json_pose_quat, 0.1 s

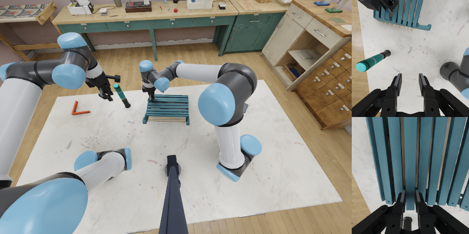R 496 100 126, 0 3 -100, -99 14 0, 18. L 379 301 330, 0 0 -100, -100 -10 0, 36. Camera -94 -7 847, 49 -6 -87, -11 -99 0
{"right": {"position": [0.496, 0.100, 0.126], "rotation": [0.012, -0.656, 0.755, 0.011], "gripper": 0.018}, "left": {"position": [0.379, 0.301, 0.330], "rotation": [0.000, -0.740, 0.672, 0.001], "gripper": 0.036}}

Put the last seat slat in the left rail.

{"right": {"position": [0.496, 0.100, 0.122], "rotation": [0.012, -0.656, 0.755, 0.010], "gripper": 0.000}, "left": {"position": [0.379, 0.300, 0.330]}}
